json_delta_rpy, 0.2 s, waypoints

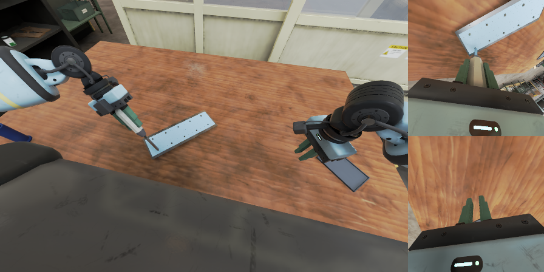R 433 -244 872, 0 0 -100, 93 37 0, 15. L 409 311 889, -18 -47 -86, 21 -87 44, 30. Base. Camera 192 16 1264, 51 12 -85, 22 -97 0

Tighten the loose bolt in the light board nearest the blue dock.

{"right": {"position": {"x": -0.1, "y": -0.2, "z": -0.2}}, "left": {"position": {"x": 1.2, "y": -0.8, "z": 14.2}, "rotation": {"roll": 2.3, "pitch": -0.8, "yaw": -0.1}, "grip": 0.13}, "base": {"forward": 0.1, "left": 0.1, "turn_left": 0.0}}
